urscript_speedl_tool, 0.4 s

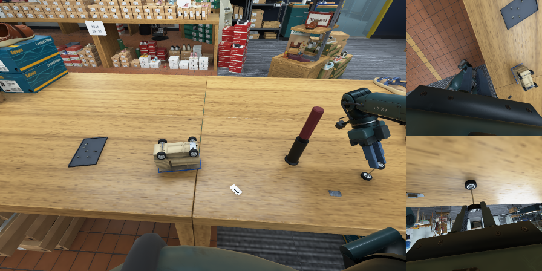R 550 426 346, 31 71 -64, 90 1 44, 29. L -376 217 193, 0 100 0, 63 0 78, 12. Base. Head -16 42. Camera 498, 0 67 74, 100 0 0

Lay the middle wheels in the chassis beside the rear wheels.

speedl(in_tool([-0.012, 0.000, -0.003, -0.01, 0.41, 0.00]), a=5) # right
rq_move(200) # right
speedl(in_tool([0.000, 0.000, 0.000, 0.00, 0.00, 0.00]), a=5) # left
rq_move(228) # left
set_base([0.000, 0.000, 0.000])
set_head([0.00, 0.00])
